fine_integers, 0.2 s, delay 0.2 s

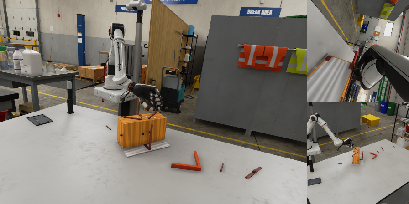R 329 644 164, 37 82 -43, -91 41 0, 0, tips 24 53 154, 26 81 157, 9 62 106, -14 57 94, -30 56 84. Base. Camera 1132 1136 503, -80 -52 -30, -56 82 10
32911,64377,16398,-11321,17599,7197,0,2413,5310,15430,2567,8076,15697,901,6173,10554,-1397,5731,9362,-3001,5562,8437,0,0,0

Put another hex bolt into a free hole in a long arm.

32870,64242,16852,-12067,18778,6533,0,2426,5259,15519,2537,8064,15685,924,6171,10513,-1402,5731,9375,-3040,5578,8405,4,0,0
